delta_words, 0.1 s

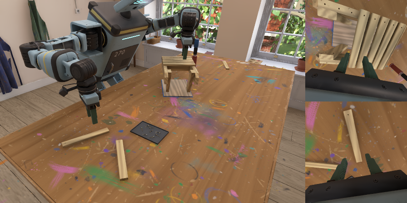R -241 465 664, 1 100 0, -54 1 84, 52. L 193 339 1132, 0 98 18, -1 -18 98, 38. Base. Camera 563, 1 50 86, 100 -2 0

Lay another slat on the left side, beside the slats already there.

R left 5 down 27 near 2 tipaway 0 L right 0
